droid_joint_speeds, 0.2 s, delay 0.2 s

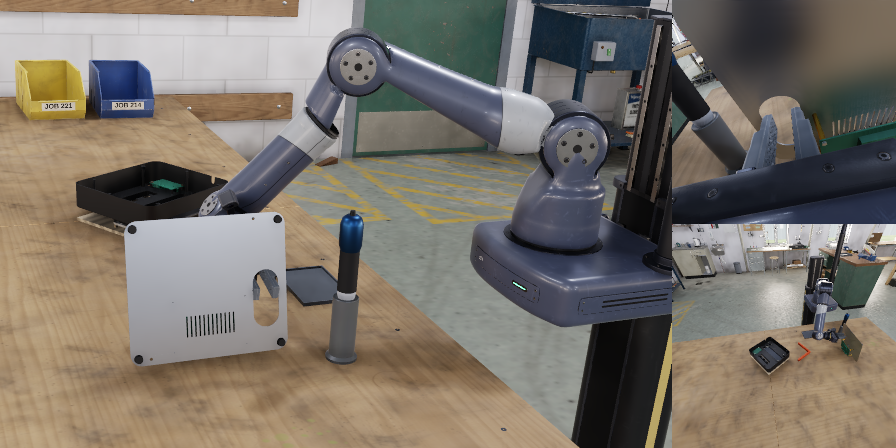R joints 23 79 60 67 96 39, 572 7 98, 2 98 -17, 100 -2 -1, 19. Torso joints 515. Base. Camera 1012 1217 664, -39 -86 -33, -92 39 8

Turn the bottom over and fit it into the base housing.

[0.00, 0.01, 0.00, 0.00, -0.01, -0.01, 0.67, 0.000, 0.000, 0.000, 0.00]
